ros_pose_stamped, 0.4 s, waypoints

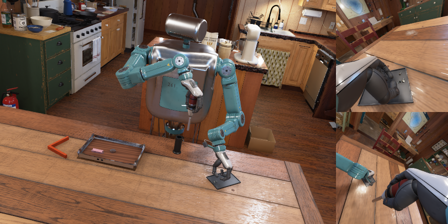R 429 96 347, 0 -4 -100, 59 81 -3, 25, tips 15 26 124, 23 66 125, 6 66 124. L 478 287 16, 29 -18 -94, -51 -86 0, 2, tips 18 -34 107, 18 -59 108, 6 -44 74. Base. Camera 1664 115 911, -89 -9 -44, -16 98 12
right_pose: {position: {x: 0.4290, y: 0.0960, z: 0.3466}, orientation: {x: 0.308, y: 0.951, z: -0.017, w: 0.005}}
right_gripper: {position: 0.0254}
right_thumb: {thumb_x: 0.0145, thumb_y: 0.0256, thumb_z: 0.1242}
right_index: {index_x: 0.0233, index_y: 0.0659, index_z: 0.1249}
right_middle: {middle_x: 0.0056, middle_y: 0.0661, middle_z: 0.1243}
left_pose: {position: {x: 0.4780, y: 0.2875, z: 0.0156}, orientation: {x: 0.950, y: -0.262, z: 0.165, w: 0.047}}
left_gripper: {position: 0.0022}
left_thumb: {thumb_x: 0.0177, thumb_y: -0.0342, thumb_z: 0.1066}
left_index: {index_x: 0.0184, index_y: -0.0593, index_z: 0.1081}
left_middle: {middle_x: 0.0063, middle_y: -0.0436, middle_z: 0.0740}
base: {forward: 0.0000, left: 0.0000, turn_left: 0.000}

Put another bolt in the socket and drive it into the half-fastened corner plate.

right_pose: {position: {x: 0.4288, y: 0.0959, z: 0.3473}, orientation: {x: 0.307, y: 0.951, z: -0.017, w: 0.006}}
right_gripper: {position: 0.0106}
right_thumb: {thumb_x: 0.0173, thumb_y: 0.0576, thumb_z: 0.1122}
right_index: {index_x: 0.0217, index_y: 0.0521, index_z: 0.1204}
right_middle: {middle_x: 0.0055, middle_y: 0.0522, middle_z: 0.1185}
left_pose: {position: {x: 0.4843, y: 0.2800, z: 0.0010}, orientation: {x: 0.950, y: -0.262, z: 0.165, w: 0.047}}
left_thumb: {thumb_x: 0.0179, thumb_y: -0.0347, thumb_z: 0.1068}
left_index: {index_x: 0.0184, index_y: -0.0591, index_z: 0.1081}
left_middle: {middle_x: 0.0063, middle_y: -0.0437, middle_z: 0.0741}
